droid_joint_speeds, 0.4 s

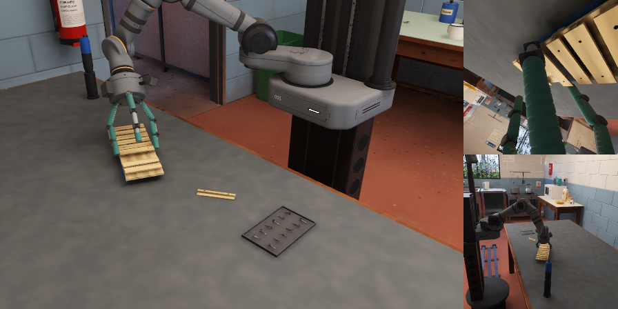R joints 62 -26 51 95 33 69 -70, 540 -187 57, 27 64 -72, -28 -66 -69, 110. Torso joints 673. Base. Camera 1062 731 612, -60 -63 -49, -73 68 1

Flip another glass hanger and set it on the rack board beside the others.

[-0.01, 0.02, 0.04, -0.05, -0.04, 0.04, 0.02, 0.16, 0.000, 0.000, 0.000, 0.000]
